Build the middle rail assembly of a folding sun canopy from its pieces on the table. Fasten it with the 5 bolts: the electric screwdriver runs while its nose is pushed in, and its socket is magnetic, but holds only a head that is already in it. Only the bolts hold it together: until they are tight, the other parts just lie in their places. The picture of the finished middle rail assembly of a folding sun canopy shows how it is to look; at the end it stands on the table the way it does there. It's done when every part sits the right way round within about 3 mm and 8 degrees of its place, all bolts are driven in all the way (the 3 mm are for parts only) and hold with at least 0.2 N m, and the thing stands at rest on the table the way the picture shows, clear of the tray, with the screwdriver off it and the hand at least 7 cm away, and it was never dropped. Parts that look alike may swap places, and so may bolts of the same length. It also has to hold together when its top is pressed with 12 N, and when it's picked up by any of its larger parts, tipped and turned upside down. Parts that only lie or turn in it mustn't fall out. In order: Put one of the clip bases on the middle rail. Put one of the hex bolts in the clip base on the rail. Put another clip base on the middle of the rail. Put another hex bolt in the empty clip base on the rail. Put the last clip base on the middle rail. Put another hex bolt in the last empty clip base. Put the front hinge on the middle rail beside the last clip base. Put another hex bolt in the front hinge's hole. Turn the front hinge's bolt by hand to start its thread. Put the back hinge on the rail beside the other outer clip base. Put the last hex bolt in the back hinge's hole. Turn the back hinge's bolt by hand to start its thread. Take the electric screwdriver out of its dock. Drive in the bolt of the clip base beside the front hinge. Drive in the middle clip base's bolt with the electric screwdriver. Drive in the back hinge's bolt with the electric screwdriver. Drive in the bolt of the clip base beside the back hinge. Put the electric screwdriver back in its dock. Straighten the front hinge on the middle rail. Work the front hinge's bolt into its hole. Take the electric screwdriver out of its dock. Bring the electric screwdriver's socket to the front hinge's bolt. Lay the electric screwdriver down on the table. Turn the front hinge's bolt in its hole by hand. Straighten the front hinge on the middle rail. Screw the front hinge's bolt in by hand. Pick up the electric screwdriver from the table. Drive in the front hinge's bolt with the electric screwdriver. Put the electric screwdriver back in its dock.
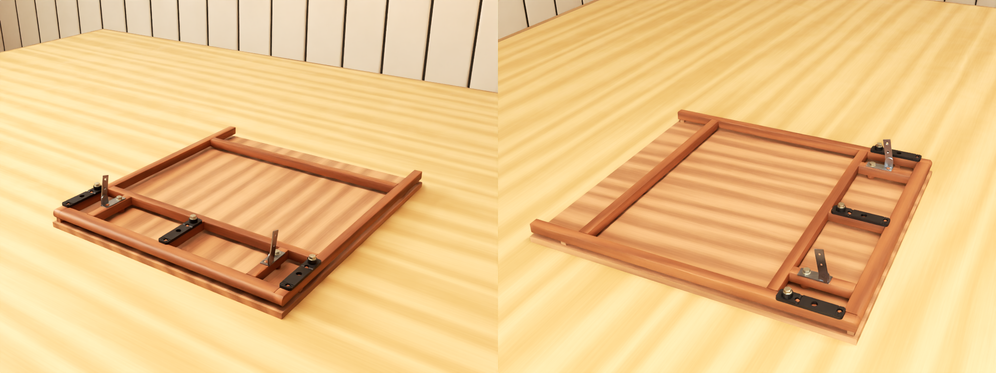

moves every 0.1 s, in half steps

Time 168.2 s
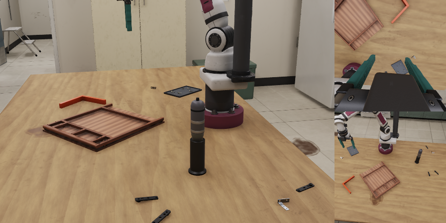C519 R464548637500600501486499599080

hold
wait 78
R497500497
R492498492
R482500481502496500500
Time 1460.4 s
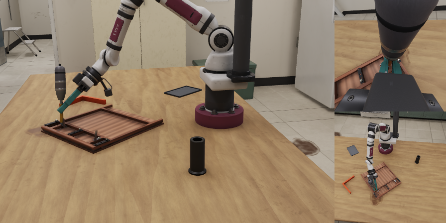C519 R408608566433564464471522593009

hold
hold
hold
hold
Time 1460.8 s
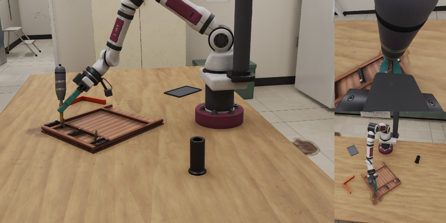C519 R408608566433564463470523593009

hold
hold
hold
hold
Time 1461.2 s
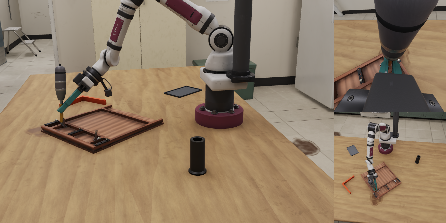C519 R408608566433564463470522593009

hold
hold
hold
hold
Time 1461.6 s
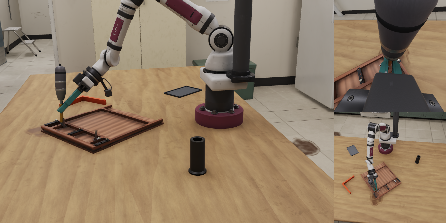C519 R408608566433564463471523593009

hold
hold
hold
hold
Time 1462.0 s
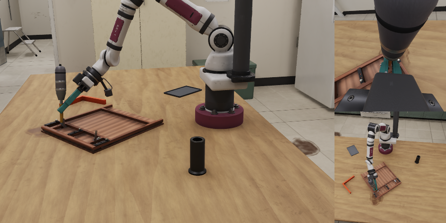C519 R408608566433564463471522593009

hold
R500500500500500500506
hold
hold
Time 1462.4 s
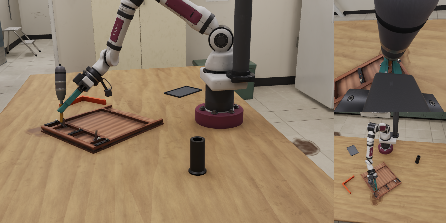C519 R408608566433564463470523593009

hold
R498500500502500500506
hold
hold
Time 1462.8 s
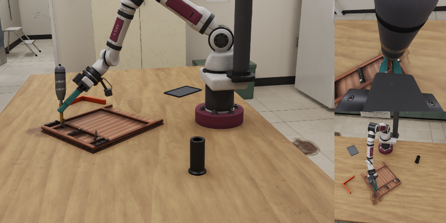C519 R408608566433565464471522593010

R500500502500500500506
hold
hold
R500500500
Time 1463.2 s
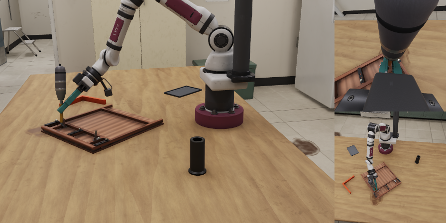C519 R408608566433564463470522593010

hold
hold
hold
hold
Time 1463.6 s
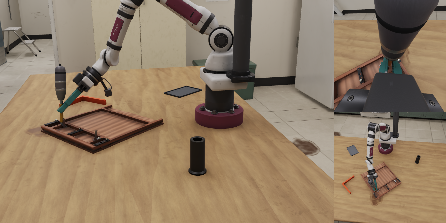C519 R408608566433565464471522593010

hold
hold
hold
hold
hold
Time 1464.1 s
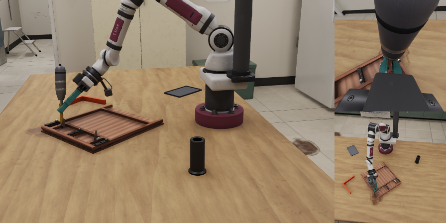C519 R408608566433565464471522593010

hold
hold
hold
hold
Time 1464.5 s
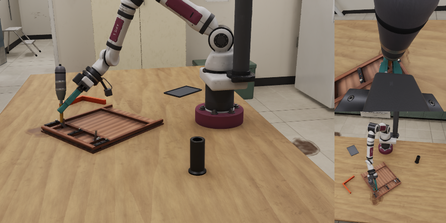C519 R408608566433565464471522593010

hold
hold
hold
hold
